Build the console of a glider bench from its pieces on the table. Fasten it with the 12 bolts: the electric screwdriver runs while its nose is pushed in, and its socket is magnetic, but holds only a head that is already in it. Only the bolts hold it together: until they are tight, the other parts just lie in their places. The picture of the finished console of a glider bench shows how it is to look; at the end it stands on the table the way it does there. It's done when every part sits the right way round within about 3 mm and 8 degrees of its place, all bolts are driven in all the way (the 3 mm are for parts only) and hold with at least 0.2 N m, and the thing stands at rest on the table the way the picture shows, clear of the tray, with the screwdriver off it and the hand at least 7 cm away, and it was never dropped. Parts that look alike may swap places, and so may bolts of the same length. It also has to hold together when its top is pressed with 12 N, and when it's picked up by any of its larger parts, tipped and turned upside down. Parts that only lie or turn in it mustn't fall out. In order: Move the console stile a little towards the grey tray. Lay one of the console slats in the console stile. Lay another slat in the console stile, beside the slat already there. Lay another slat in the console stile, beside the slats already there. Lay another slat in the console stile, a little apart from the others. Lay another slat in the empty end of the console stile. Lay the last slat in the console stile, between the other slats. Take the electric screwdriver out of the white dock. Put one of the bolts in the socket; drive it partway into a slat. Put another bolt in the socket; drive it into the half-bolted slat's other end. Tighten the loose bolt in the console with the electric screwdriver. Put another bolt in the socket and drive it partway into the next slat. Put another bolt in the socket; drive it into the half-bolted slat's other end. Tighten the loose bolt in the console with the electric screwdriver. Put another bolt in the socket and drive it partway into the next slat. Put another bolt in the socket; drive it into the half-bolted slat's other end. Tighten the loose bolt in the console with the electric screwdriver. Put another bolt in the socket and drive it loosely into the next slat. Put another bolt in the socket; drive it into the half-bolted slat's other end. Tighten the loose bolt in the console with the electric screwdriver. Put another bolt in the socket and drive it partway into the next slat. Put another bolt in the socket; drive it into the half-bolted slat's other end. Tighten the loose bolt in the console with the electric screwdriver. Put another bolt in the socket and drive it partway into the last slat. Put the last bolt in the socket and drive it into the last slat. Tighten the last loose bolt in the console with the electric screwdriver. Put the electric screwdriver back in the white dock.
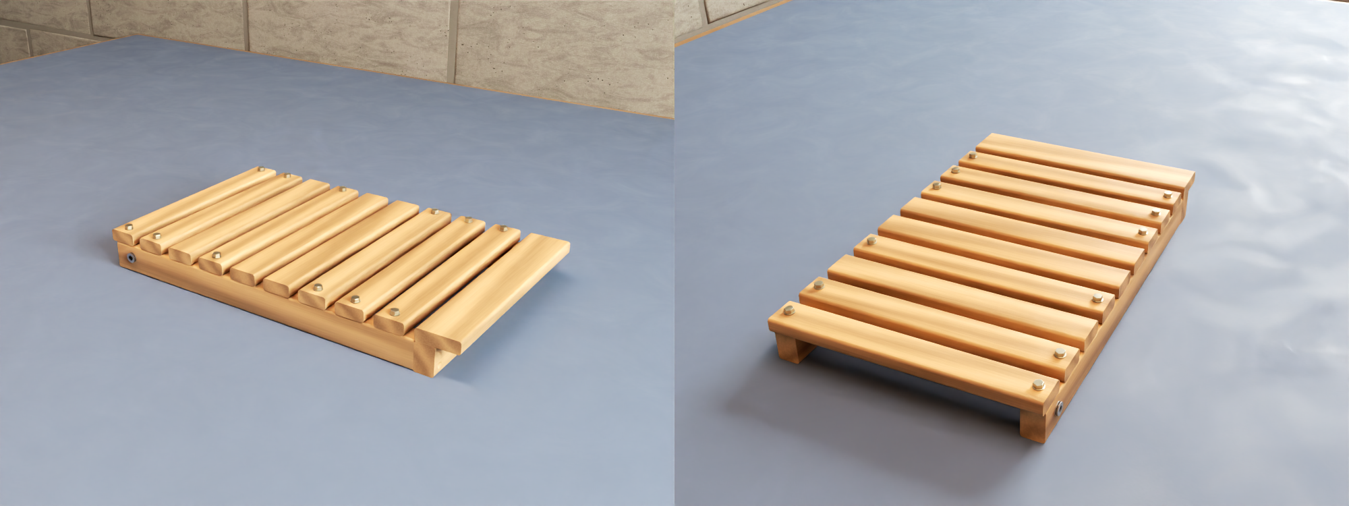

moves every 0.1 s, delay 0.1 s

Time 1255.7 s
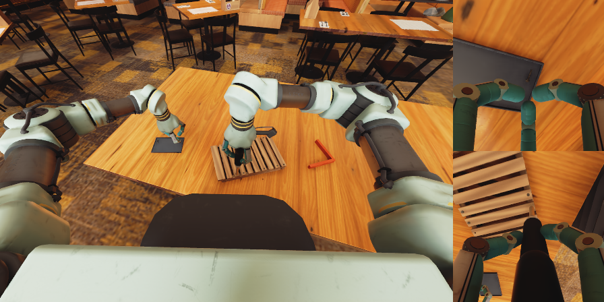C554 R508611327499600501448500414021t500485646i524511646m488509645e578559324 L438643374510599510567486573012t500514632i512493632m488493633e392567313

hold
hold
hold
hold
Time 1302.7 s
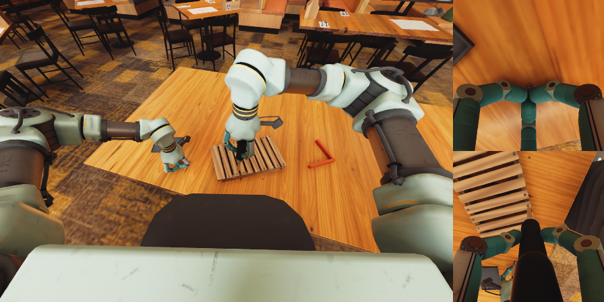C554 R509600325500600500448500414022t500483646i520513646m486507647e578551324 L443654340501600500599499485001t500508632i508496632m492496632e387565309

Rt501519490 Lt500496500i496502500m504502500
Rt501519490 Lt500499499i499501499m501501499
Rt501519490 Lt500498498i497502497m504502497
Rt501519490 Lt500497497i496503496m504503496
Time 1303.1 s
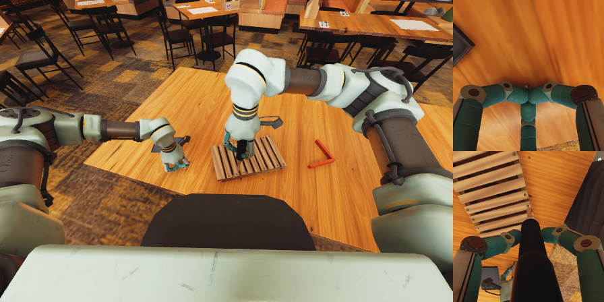C554 R509600325500600500448500414022t500483646i520513646m486507647e578551324 L443654340501600500599499485000t500508632i507496632m493496632e387565309

Rt501519490
Rt501519490 L501493498
Rt501519490 L501484498
Rt501519490 L501475499
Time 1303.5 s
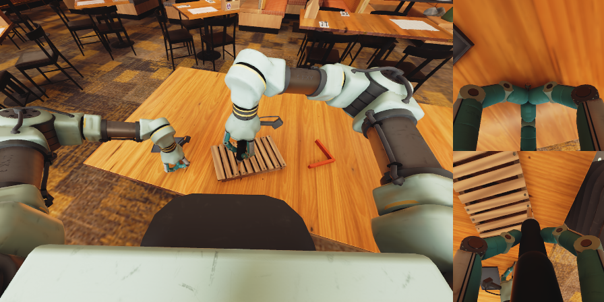C555 R509600325500600500448500414022t500483646i520513646m486507647e578551324 L443652339501600500599499485000t500508632i507496632m493496632e387564309

Rt501519490 L500471499
Rt501519490 L500477499
Rt501519490
Rt501518490
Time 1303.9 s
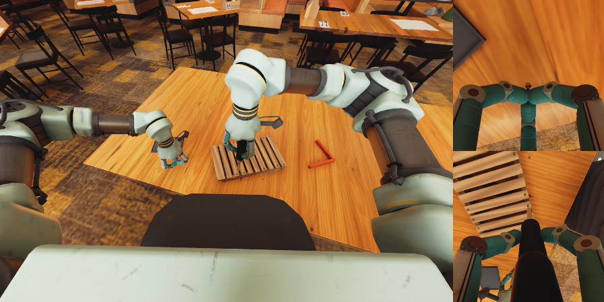C554 R509600325500600500448500414022t500483646i520513646m486507647e578551324 L443645339501600500599499485000t500508632i507496632m493496632e385559309

Rt501518490
Rt501519490
Rt501519490
Rt501519490
Rt501518490
Rt501518490
Rt501519490i472484481
Rt501519490
Rt501519490
Rt501518490i472483480
Rt501518490
Rt501518490
Rt501519490
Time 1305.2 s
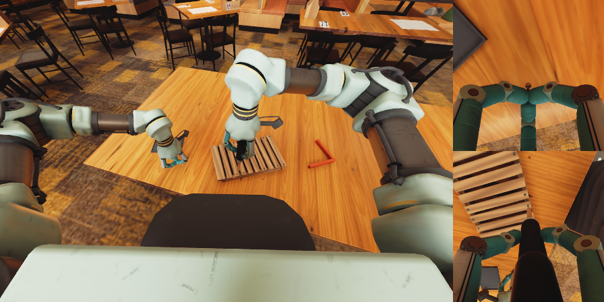C555 R509600325500600500448500414022t500483646i520513646m486508647e578551324 L443645339500600500599499485000t500508632i507496632m493496632e385559309

Rt501519490
Rt501518490
Rt501518490
Rt501518490
Rt501519490
Rt501519490
Rt501518490
Rt501518490
Rt501518491
Rt501519491
Rt501519490
Rt501519490
R500490499t501518490m525490485 L501491499
R499475498t501518490 L501477499
R498457499t501519490 L504465500505503495500
R496442499t501518490 L510459501513509485500
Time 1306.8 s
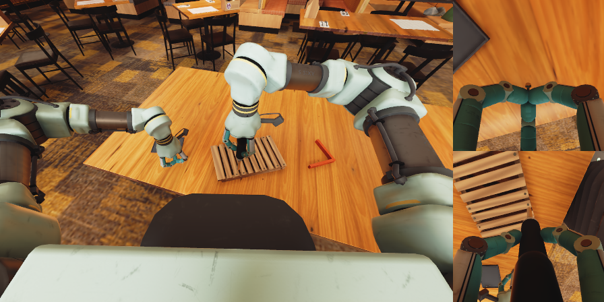C555 R508592325500600500448500414022t500483646i520513646m486508647e577547324 L444638339503600502599497483000t500508632i507496632m493496632e384556308

R491437503500502500500t501518490 L516460501522515476500
R482438509500504500500t501518490i472484481 L521461501528519469500
R470446517499508500500t501518490 L523463501530521465500
R459455525499511500500t501518490 L523465503530521463500e463516446
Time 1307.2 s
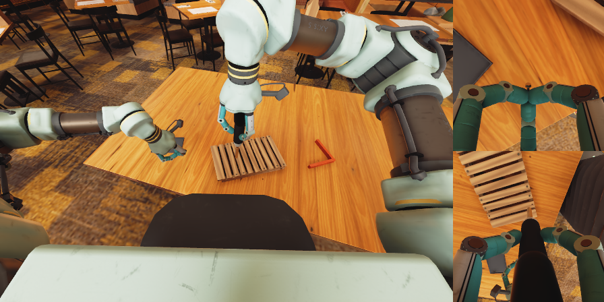C554 R503575328500600500445500417022t500483646i520513646m486508647e571532324 L450627341534591524589476462000t500508632i507496632m493496632e370558294

R456464528500512500500t501518490 L520469504526518464500
R460473527500511500500t501518490 L517474504521513468500
R466479523500510500500t501518490e458487498 L514479504516510471500e489519476
R470482521500509501500t501518490 L513481503513508474500e494526481
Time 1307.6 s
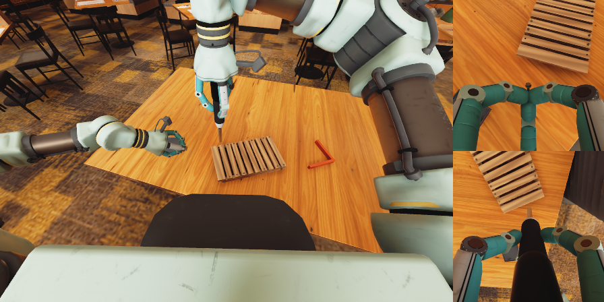C554 R489566337500600498434499425022t500483646i520513646m486508647e556524323 L458618343570563534568459439000t500508632i507496632m493496632e364563280

R471482519501508501500t501518490 L512482503511508475500
R472482517501507501500t501518490 L512482503511507476500e502541485
R472483516501507500500t501518490 L512481503511507477500
R474485515501507500500t501518490 L516481503512508476500
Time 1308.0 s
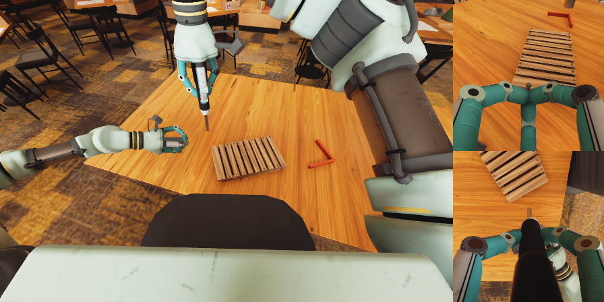C554 R479560344500600498428499431022t500483646i520513646m486508647e543520321 L462612344586537534549451428000t500508632i507496632m493496632e363574275

R476487513501507500500t501518490 L521482505512509474500
R483496509t501518490 L525486507510507479500
R491507504t501518490 L528491508
R497516501500501501500t501518490i472483481 L524495505503501494500
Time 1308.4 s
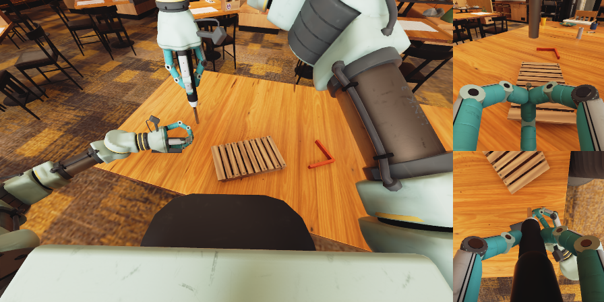C554 R473559348500600499424499435022t500483646i520513646m486508647e535518319 L470607346595512529531450419000t500508632i507496632m493496632e370591275

R500520499t501518490
R501515498t501518490
Rt501518490
Rt501518490
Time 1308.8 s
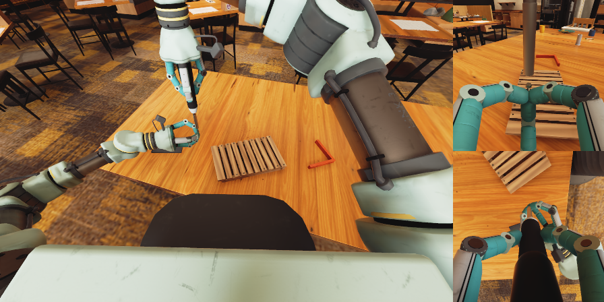C555 R472565348499600499424499436022t500483646i520513646m486508647e535523321 L473606347595510529530450419000t500508632i507496632m493496632e371593276

Rt501518490
Rt501518490 L502498499
Rt501518490 L502498499
Rt501518490
